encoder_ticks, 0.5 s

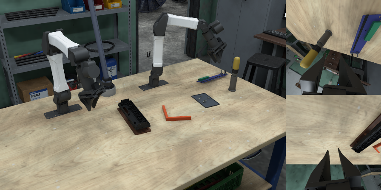R joints 9 -7 105 62 84 -15, 342 -250 150, 33 16 -93, -42 91 1, 28. L joints -61 1 99 45 84 20, 274 621 167, 38 46 -81, -92 26 -28, 42. Camera 1456 -687 853, -74 48 -48, 54 84 0
2145,1970,3238,2749,2999,1878,28,1350,2059,3169,2557,3000,2274,42

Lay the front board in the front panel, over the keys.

2145,1970,3238,2749,2999,1878,27,1215,2087,3278,2476,2988,2254,42
